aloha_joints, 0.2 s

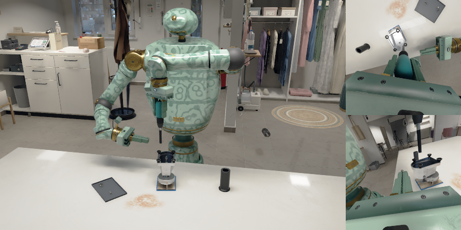R joints 8 39 -23 103 141 -76 113, 360 -115 150, -1 99 -13, 100 0 0, 2. L joints 111 7 -96 93 136 -103 87, 424 -31 309, 0 0 -100, -50 -87 0, 34. Torso joints 341. Base. Camera 1553 244 735, -92 -18 -35, -19 98 0
[1.931, 0.125, -1.671, 1.621, 2.366, -1.802, 1.520, 0.31, 0.141, 0.684, -0.396, 1.801, 2.453, -1.328, 1.964, 0.02, 0.341, 0.000, 0.000, 0.000]

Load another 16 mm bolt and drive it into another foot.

[1.954, 0.035, -1.671, 1.631, 2.374, -1.766, 1.597, 0.22, 0.140, 0.684, -0.396, 1.801, 2.453, -1.327, 1.963, 0.00, 0.341, 0.000, 0.000, 0.000]
